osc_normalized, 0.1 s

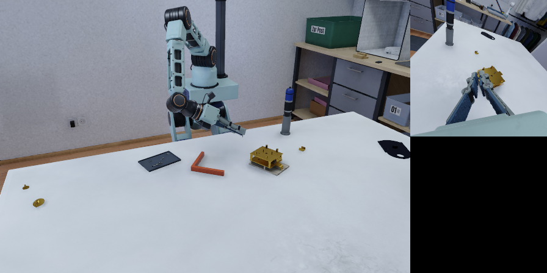R 522 -35 124, 20 86 -47, 85 9 52, 6. Base. Camera 1581 -581 663, -85 32 -43, 36 93 -1

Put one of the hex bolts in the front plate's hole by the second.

[0.031, 0.090, -0.013, 0.132, 0.155, -0.068, 1.00, 0.000, 0.000, 0.000]
